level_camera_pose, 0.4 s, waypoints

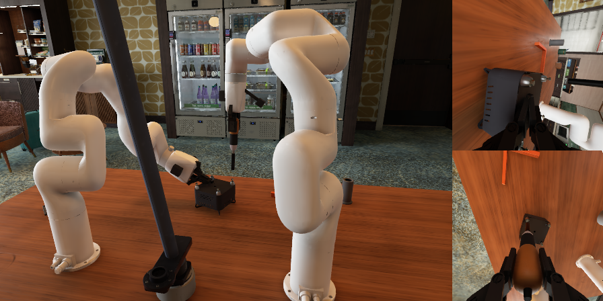R 23 270 1062, -5 100 -8, -29 -9 -95, 34. L -97 483 1062, 86 46 -22, 45 -89 -11, 4. Camera 582, -1 33 94, 100 2 0
R506567516495600492471491405034 L476621515586546478545411489004

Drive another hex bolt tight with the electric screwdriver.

R506569516495600492471491405000 L476622515586547478546412489006
